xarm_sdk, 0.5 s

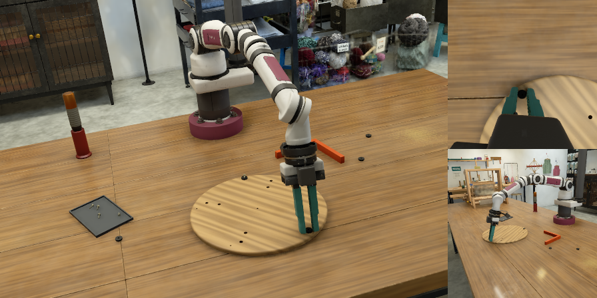R 623 42 26, 27 -2 -96, -11 -99 -1, 16. Camera 1395 -280 634, -88 19 -45, 25 96 -10
arm.set_servo_cartesian([623.4, 42.1, 26.2, -179.6, -15.5, -6.5])
arm.set_gripper_position(165)

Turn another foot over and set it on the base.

arm.set_servo_cartesian([623.8, 42.8, 26.1, -179.6, -15.4, -6.4])
arm.set_gripper_position(137)
